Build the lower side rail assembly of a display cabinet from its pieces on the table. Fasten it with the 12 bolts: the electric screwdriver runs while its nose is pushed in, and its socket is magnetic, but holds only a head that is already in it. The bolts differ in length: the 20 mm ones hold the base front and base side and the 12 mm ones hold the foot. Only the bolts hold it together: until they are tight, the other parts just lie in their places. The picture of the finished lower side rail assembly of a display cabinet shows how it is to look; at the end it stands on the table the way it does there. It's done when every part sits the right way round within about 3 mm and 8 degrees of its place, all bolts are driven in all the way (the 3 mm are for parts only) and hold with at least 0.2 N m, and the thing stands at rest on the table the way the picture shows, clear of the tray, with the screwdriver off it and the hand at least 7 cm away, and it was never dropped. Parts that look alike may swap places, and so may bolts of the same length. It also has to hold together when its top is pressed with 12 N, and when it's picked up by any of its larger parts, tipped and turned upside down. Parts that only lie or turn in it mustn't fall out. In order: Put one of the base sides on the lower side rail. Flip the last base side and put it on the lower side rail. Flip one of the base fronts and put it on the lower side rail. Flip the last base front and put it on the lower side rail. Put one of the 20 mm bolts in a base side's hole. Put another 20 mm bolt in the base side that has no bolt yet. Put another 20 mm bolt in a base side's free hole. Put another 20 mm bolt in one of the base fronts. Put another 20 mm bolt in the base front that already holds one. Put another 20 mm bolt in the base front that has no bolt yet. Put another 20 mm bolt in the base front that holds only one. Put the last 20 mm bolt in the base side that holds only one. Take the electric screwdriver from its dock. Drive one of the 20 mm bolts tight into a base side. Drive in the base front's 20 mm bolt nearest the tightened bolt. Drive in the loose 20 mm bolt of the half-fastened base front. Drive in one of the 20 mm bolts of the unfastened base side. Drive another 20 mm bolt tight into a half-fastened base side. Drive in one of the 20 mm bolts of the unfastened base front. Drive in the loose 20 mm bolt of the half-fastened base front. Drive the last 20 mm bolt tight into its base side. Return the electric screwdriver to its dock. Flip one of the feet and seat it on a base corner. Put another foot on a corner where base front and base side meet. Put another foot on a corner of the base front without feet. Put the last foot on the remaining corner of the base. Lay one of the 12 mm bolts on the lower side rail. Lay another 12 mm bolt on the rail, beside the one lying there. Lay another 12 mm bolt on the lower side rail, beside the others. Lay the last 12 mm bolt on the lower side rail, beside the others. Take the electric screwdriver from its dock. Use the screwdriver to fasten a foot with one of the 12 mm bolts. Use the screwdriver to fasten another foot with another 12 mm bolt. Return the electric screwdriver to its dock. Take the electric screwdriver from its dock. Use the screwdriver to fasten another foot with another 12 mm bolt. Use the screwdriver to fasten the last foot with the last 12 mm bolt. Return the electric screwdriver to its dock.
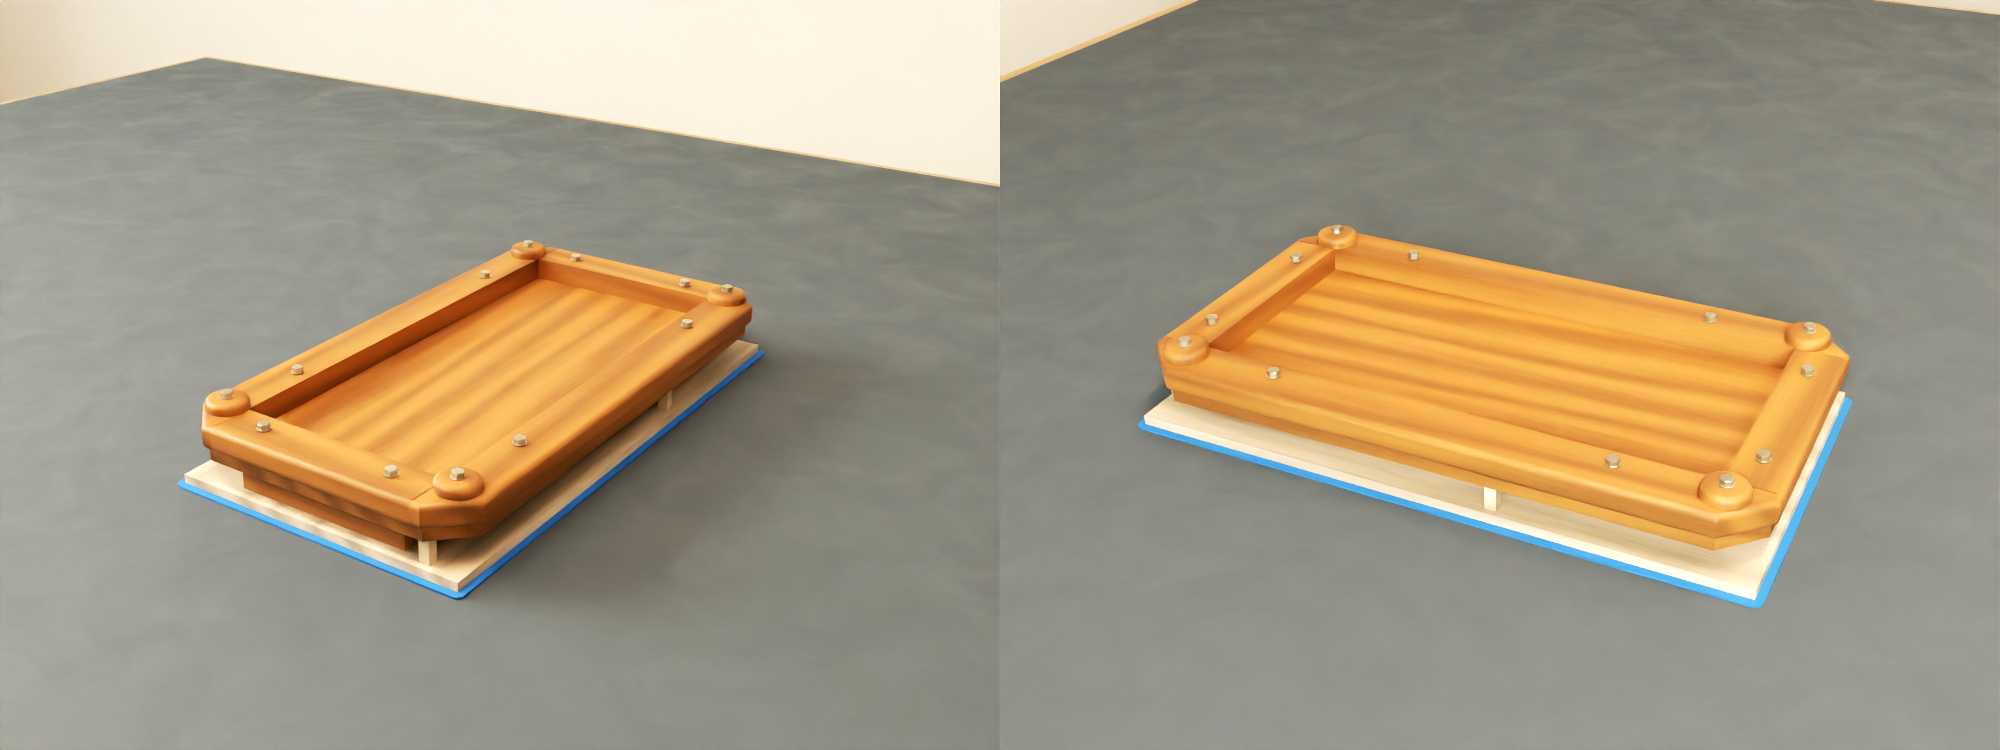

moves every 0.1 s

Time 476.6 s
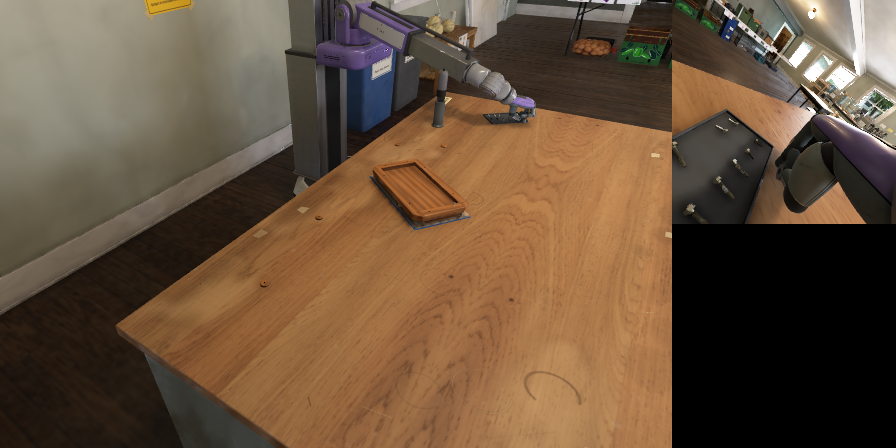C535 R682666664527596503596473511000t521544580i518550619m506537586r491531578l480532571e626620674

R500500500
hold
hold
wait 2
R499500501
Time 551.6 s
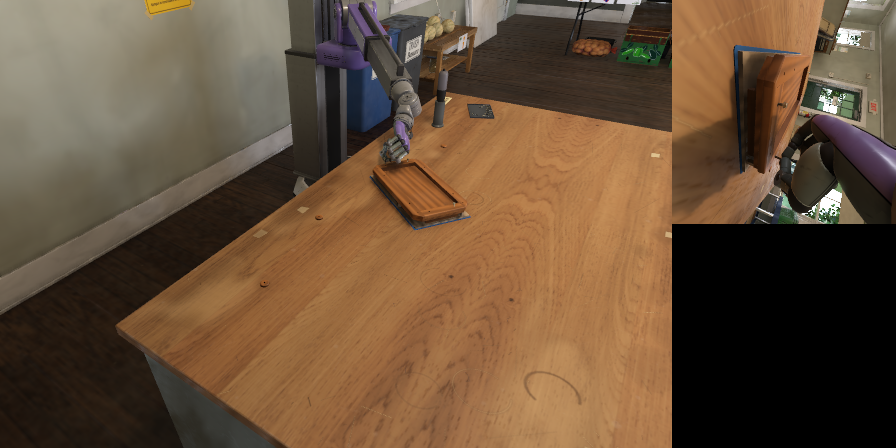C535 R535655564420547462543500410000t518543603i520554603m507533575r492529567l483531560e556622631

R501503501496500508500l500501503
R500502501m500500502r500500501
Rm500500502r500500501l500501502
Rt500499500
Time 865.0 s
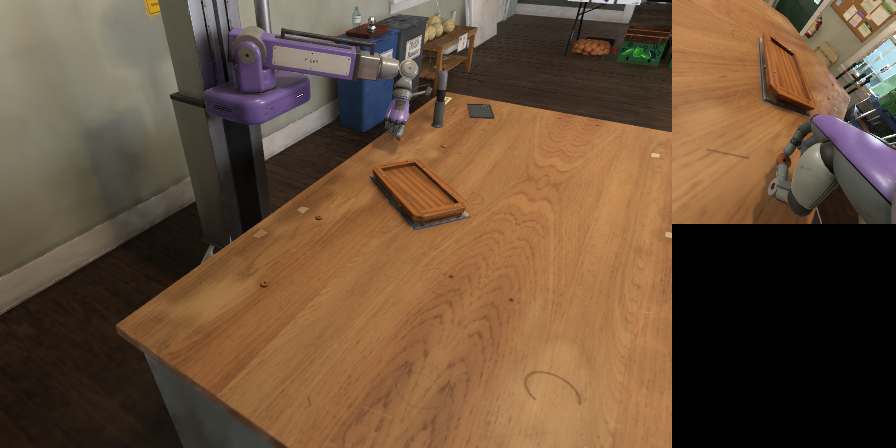C535 R554658611492600505473503404000t518534604i519563604m507533573r492529566l483531558e536604638

R500471456504493517500i501494498m500500497
R500474456503492517500
R500479456502492517500i501494497
R500484457502493517500
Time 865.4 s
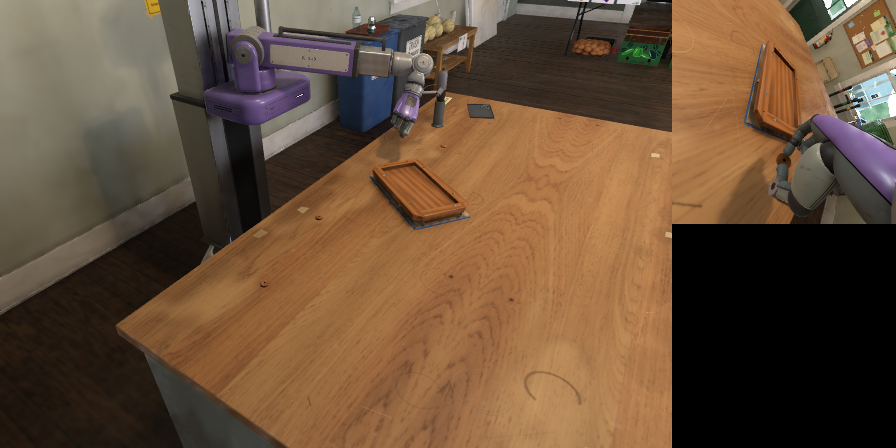C535 R553648593468594508483502401000t518534604i519563605m507533571r492529565l483531557e545596622

R500489457502493517500l501500500
R501493458501493517500r499500498
R501497458500492517500
R500502458500492517500
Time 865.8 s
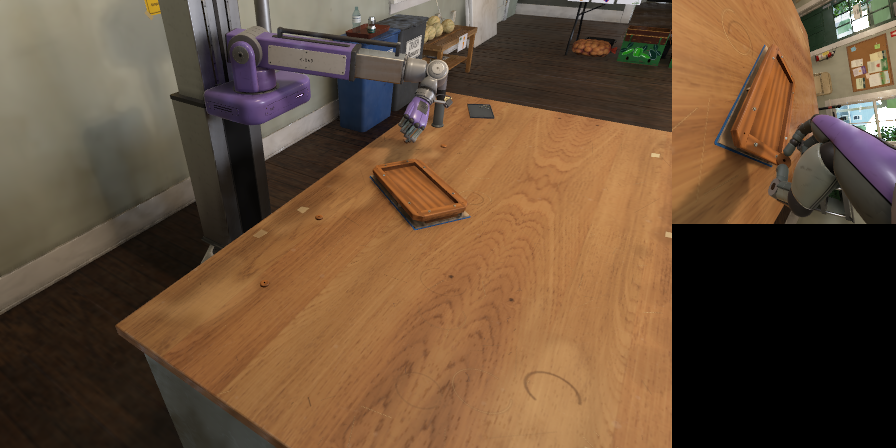C535 R553645575445584505493502400000t518534604i519563605m507533571r492529564l483531557e554597608

R499505457500492517500
R499508457499492517500
R499509457498492517500
R499512458498492517500t500505498
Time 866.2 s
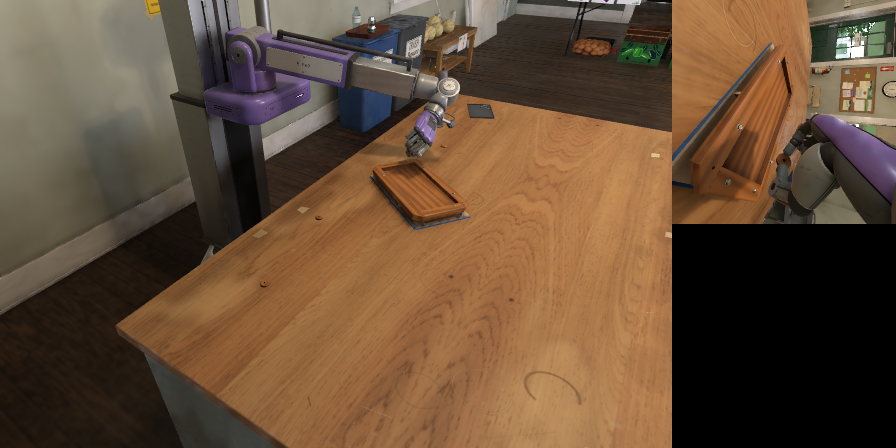C535 R552648557426567498504501400000t518534604i519563605m507533571r492529564l483531557e561605595

R500514459498492517500
R499516458498492517500
R498517459498492516500
R498516464497492514500
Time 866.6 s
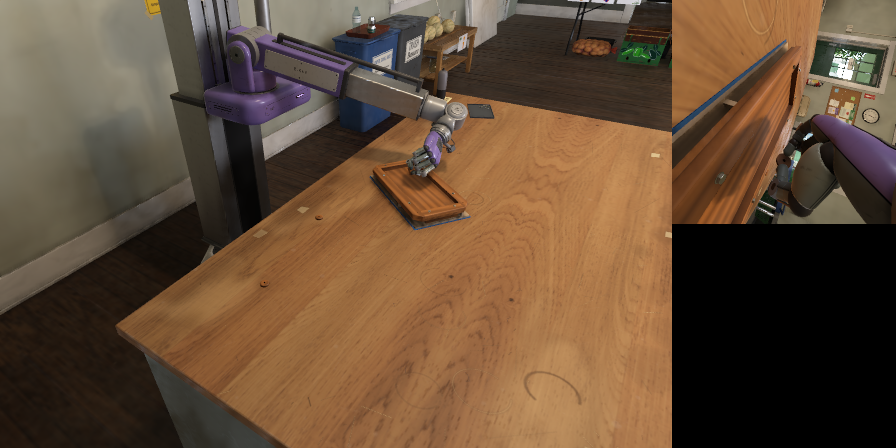C535 R552653540413548489514501401000t518534604i519563605m507533571r492529564l483531557e567618584

R499515472498494511500
R499515484498496506500
R499514493
R499508499
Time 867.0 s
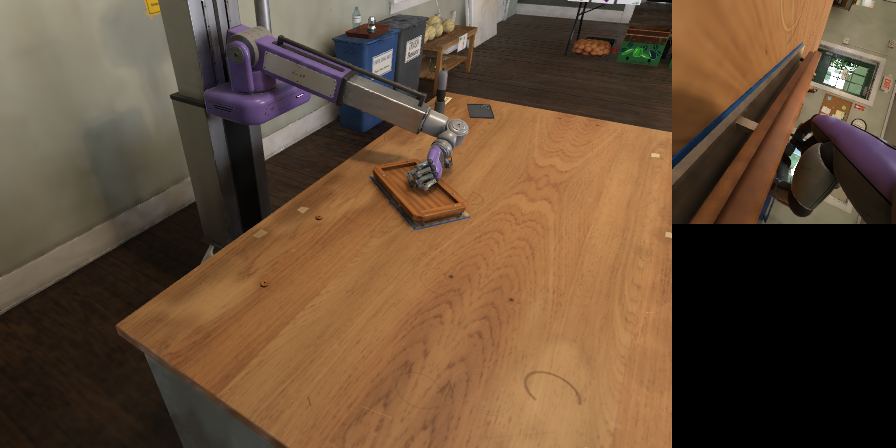C535 R552659534410540484518500402000t518534604i519563605m507533571r492529564l483531557e568628579

R499503500500499500500
hold
R499499500
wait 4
R499500500
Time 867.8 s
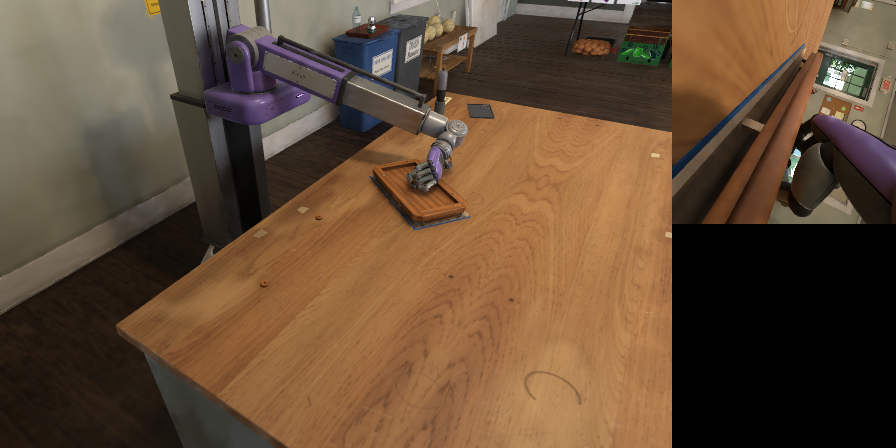C535 R552659534410540483519500402000t518534604i519563605m507533571r492529564l483531557e568628579

hold
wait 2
R500500500
R501500500
R502500500
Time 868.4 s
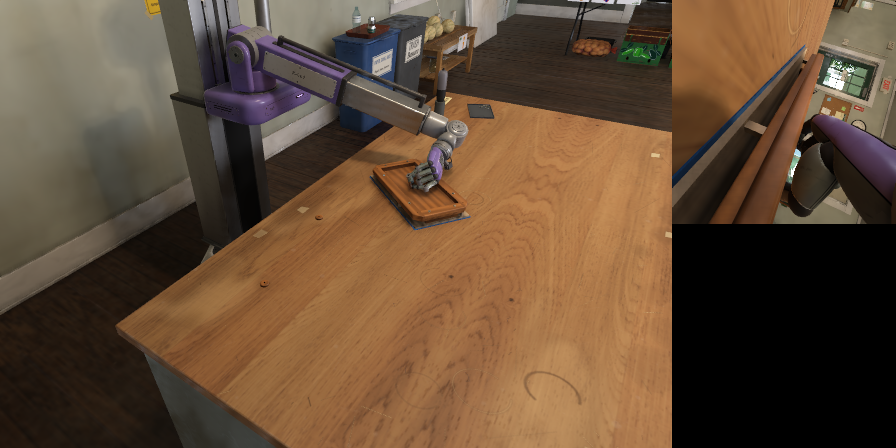C535 R552660534410540483519500402000t518534604i519563605m507533571r492529564l483531556e568629579

hold
R501499501
R502499501
R502500501
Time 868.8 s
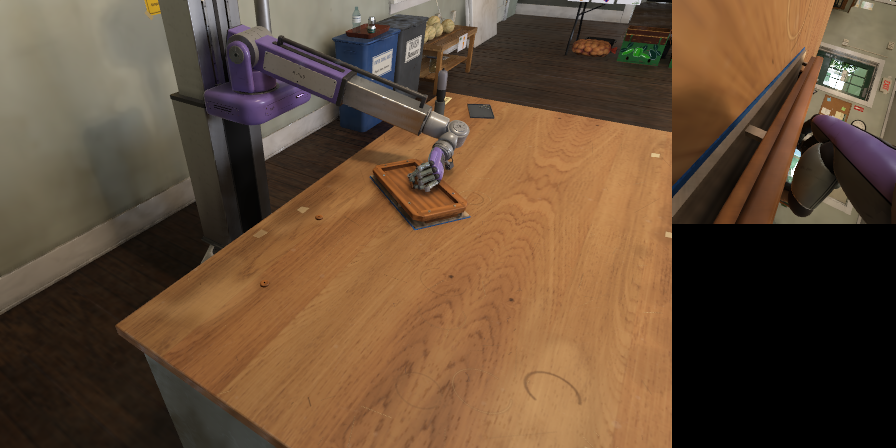C535 R553660534410540483519500402000t518534604i519563605m507533571r492529564l483531557e569629579

R502500500
R501500500
R502499500
hold
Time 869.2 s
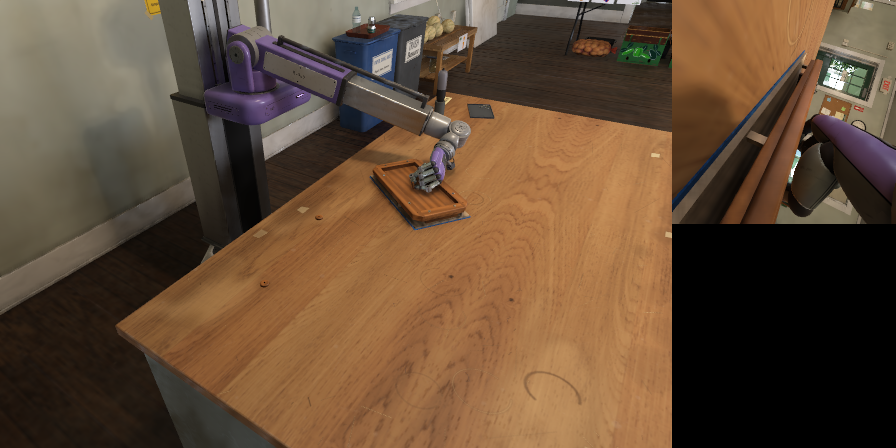C535 R554660534410540483519500402000t518534604i519563605m507533571r492529564l483531557e570629579

R502500501
R502500501
R502500500
R501500500t501505498
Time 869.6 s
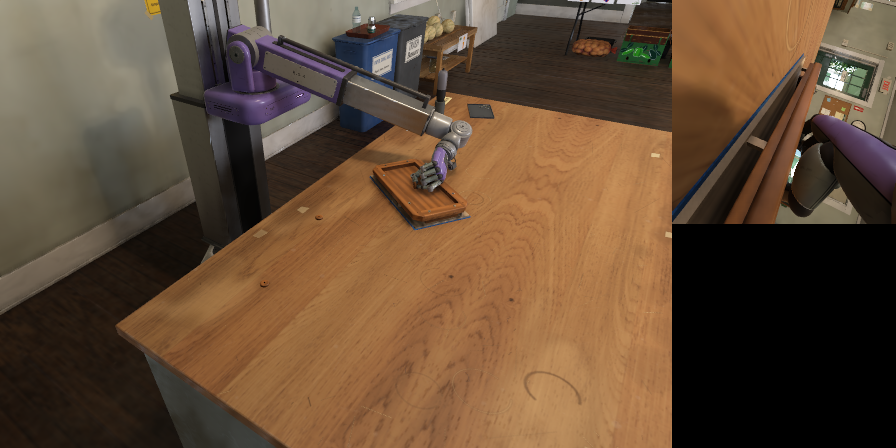C535 R555660535410540483519500402000t517534604i519563605m507533571r492529564l483531557e571629579

R501499500
R502499501
R502500500
R502500500
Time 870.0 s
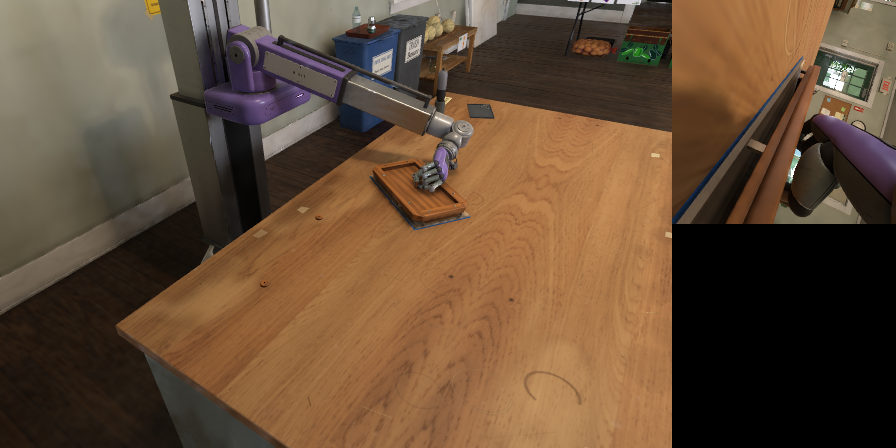C535 R556660535410540483519500402000t517534604i519563605m507533571r492529564l483531557e572629580

R501499500
hold
hold
R499499500
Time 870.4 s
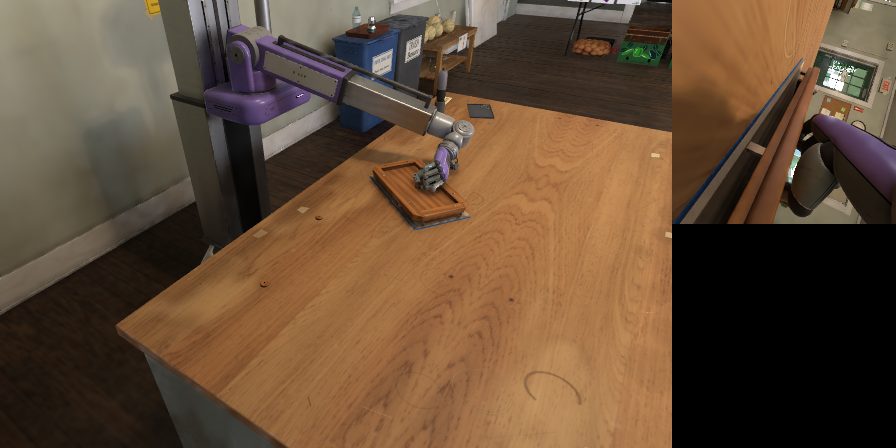C535 R557660535410540483519500402000t518534604i519563604m507533571r492529564l483531557e573629580

hold
hold
hold
hold
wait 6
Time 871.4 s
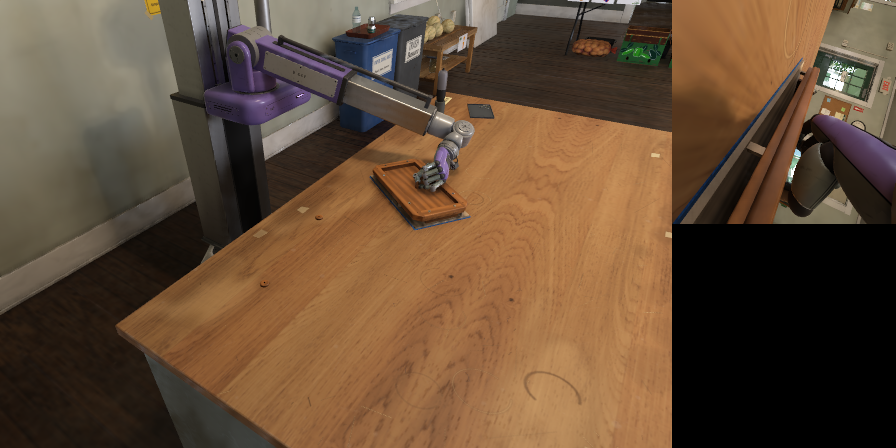C535 R557660535410540483519500402000t518534604i519563604m507533571r492529564l483531557e573629580

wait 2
Ri501495498r500500499
Rt500502499i500498499
Rt500499500i500501500r499500500l499500500
Rr499500500l499500500
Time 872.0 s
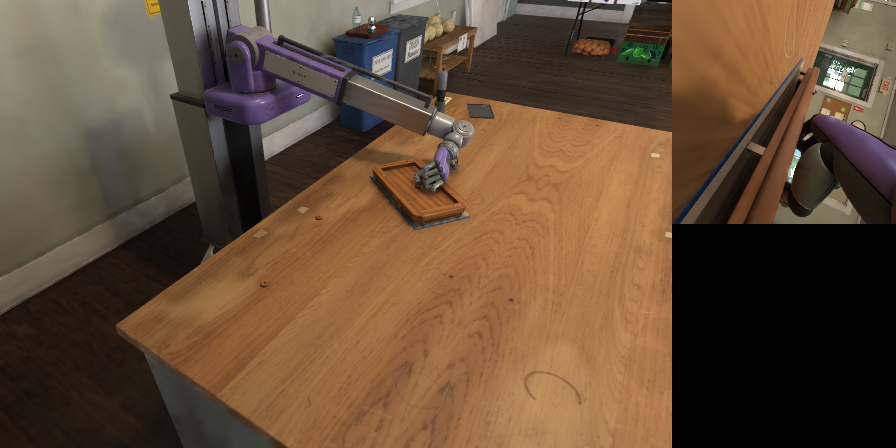C535 R557660535410540483519500402000t518533604i519563605m507533571r492529564l482531556e573629580

Ri501500500r500500499l501500500
Rt500498500i500501500m500500504r500500503l501500503
Rt500495500i499504501m500501509l501500504
Rm499502511r500501509l500501507
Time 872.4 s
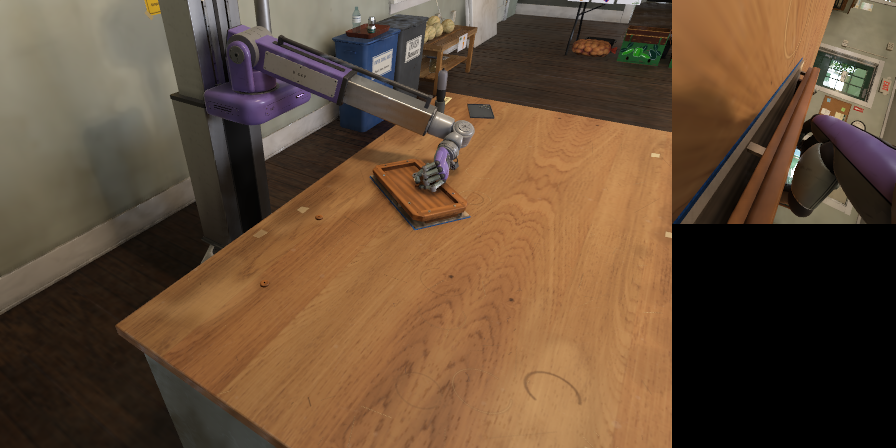C535 R557660535410540483519500402005t518530604i518566605m507533577r492529567l483531559e573629580

Rm499503510l500501510
Rm499502507
Rr500501503l500501504
Rt499497500i499502500m500501502r500501503l500501502
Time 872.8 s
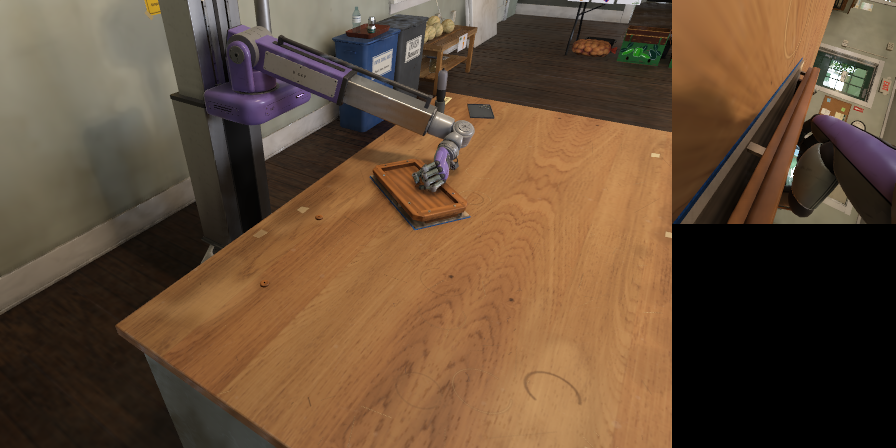C535 R557660535410540483519500402009t518528604i518568606m506536585r492530575l482532567e573629580

Rm500501502l500501502
Rt500498500r499501502l500501502
R499498500l500500502
R499497500t500499500i500501500
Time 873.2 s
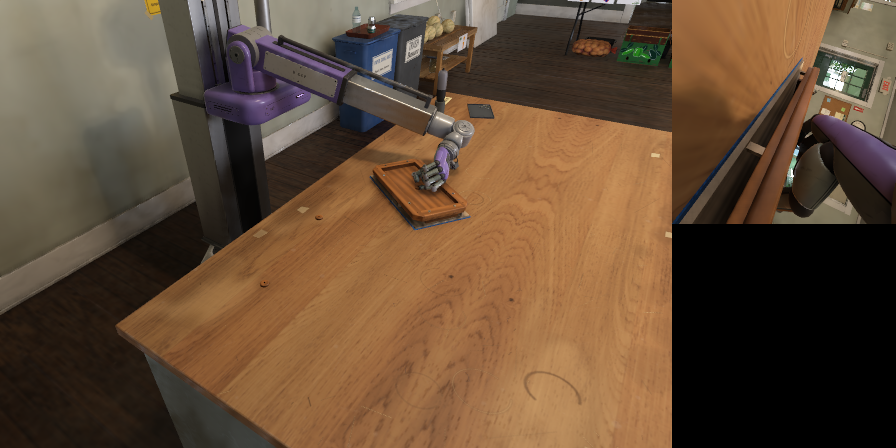C535 R557660535410540483519500402012t517526604i517570606m506536587r491531578l482532569e573629580

R499496500
R499490499501500497500l500500501
R499483499501500494500
R498483500503501486500
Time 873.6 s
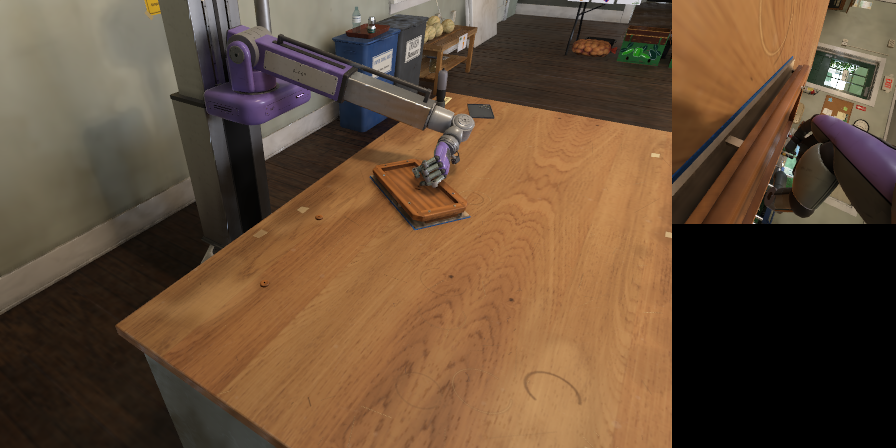C535 R557656535412545484519500402014t517525604i517570606m506536587r491531578l482532570e572625579

R498491500505501476500
R498496499506501470500
R497498499506500468500
R497498499507500467500
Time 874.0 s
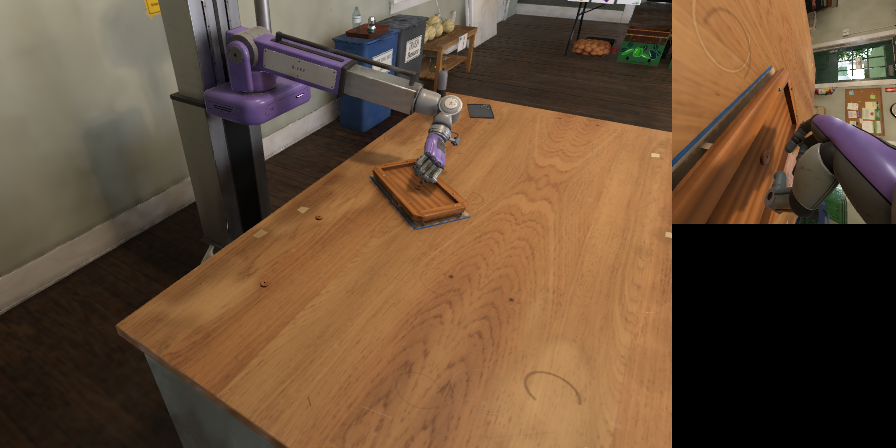C535 R558656535438578490518502402014t517525604i517570606m506536587r491531578l481532570e561611578

R496499499507500467500
R496499499507501467500
R496500499507501468500
R496501499507500468500
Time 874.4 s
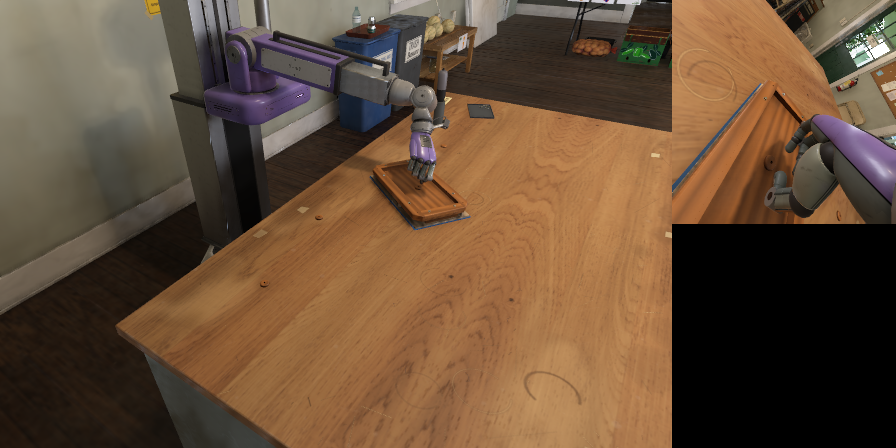C535 R558657535478598500518504402014t517525604i517570606m506536587r491531578l481532570e541603575

R496502499506500470500
R496505499504501477500
R497510500502501487500
R499510500501500495500
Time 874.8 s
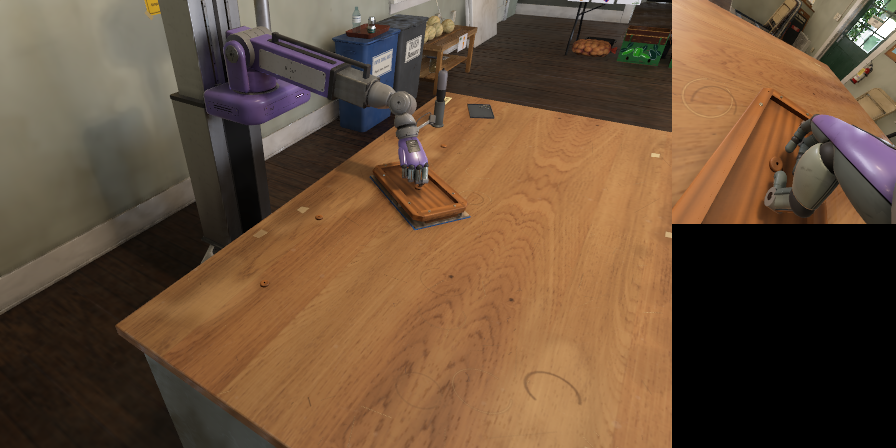C535 R558660535506600505518504402014t517525604i517570606m506536587r491531578l481532570e527604573

R499505500
hold
hold
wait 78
R501496500500500499500
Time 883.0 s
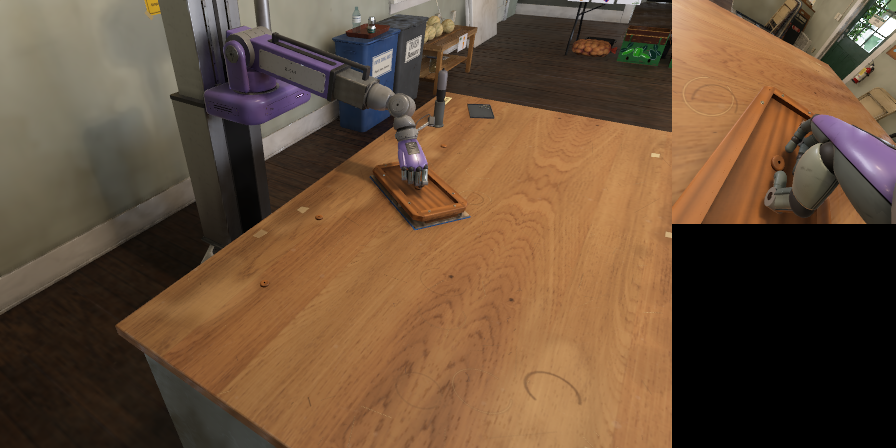C535 R559660535506600505519504402014t517525604i517570606m506536587r491531578l481532570e526605573

R502491500
R502495501
R501503500
R500507500
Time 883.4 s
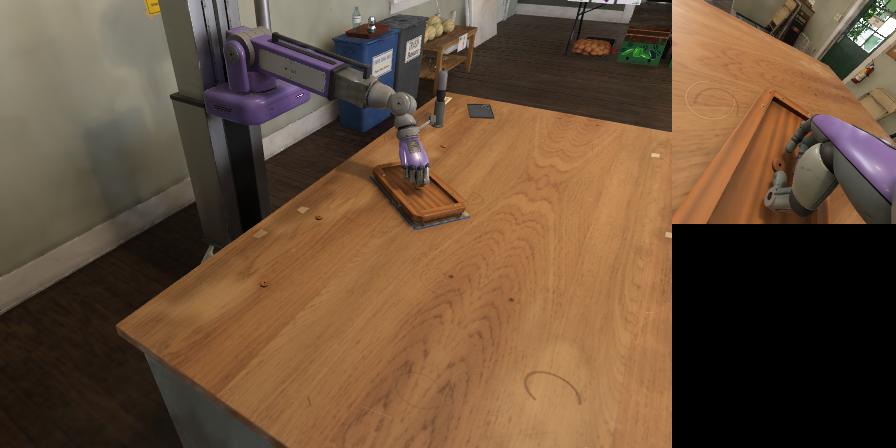C535 R560660535506600505519504402014t517525604i517570606m506536587r491531578l481532570e527604573

hold
hold
hold
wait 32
R499501500
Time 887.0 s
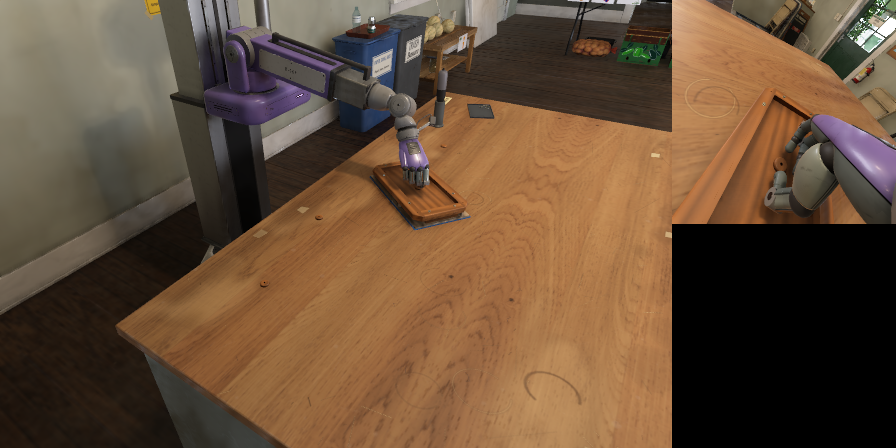C535 R560660535507600505519504402014t517525604i517570606m506536587r491531578l481532570e527605573

R499504500
R499506500
R500506500
R500506500
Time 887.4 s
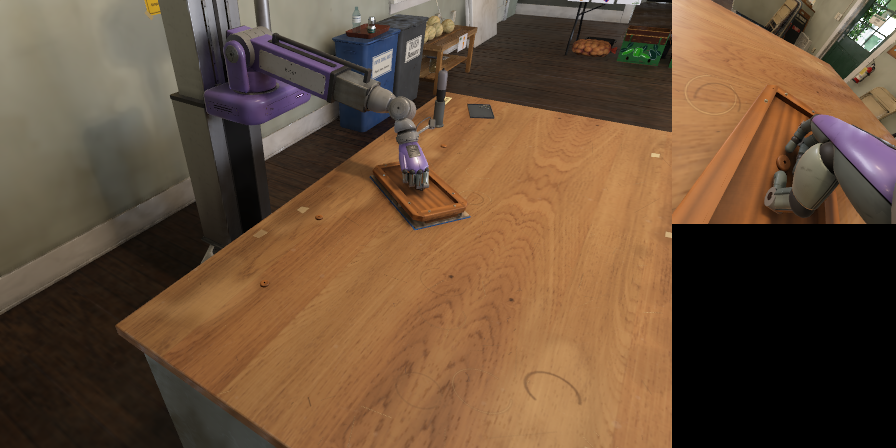C535 R560663535506600505519504402014t517525604i517570606m506536587r491531578l481532570e527607573

R499505500
R499505500
R499504500
hold
R499502500
hold
Ri499501502
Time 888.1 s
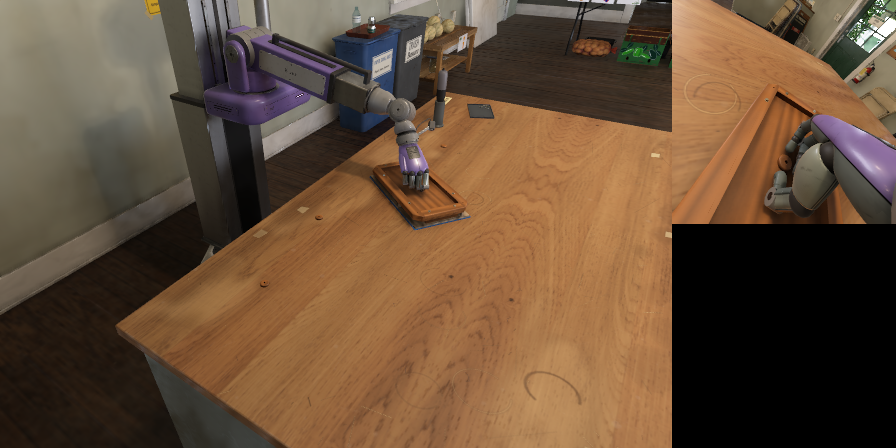C535 R560664535507600504519503402013t517525604i518569604m506536587r491531578l481532570e527608573

Rt501503500i500499501
R499503501t500502499i500499500m500500499l501500500
Rt500505498i500496499m500499497r501499496l501500498
R499502501t501507498i501493498m500498496l502499496
Rt501507498i501493498m500498496r500499496
R499502500t501506499i501494499m500498496r500499496l502500496
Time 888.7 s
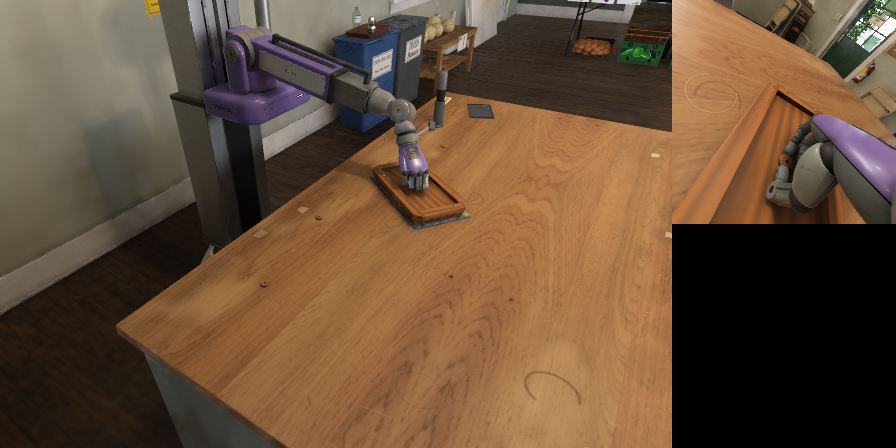C535 R560664535507600505519503402002t518532602i518564602m506535583r492531575l483531566e527609573

Rt500503499i500497500m501498496r500499496l501500496
Rt500504499i500496500m501499496r500499496l501499496
Rm500499496r500499496l501499496
R499502500t500505499m500499496r500499496l501500496
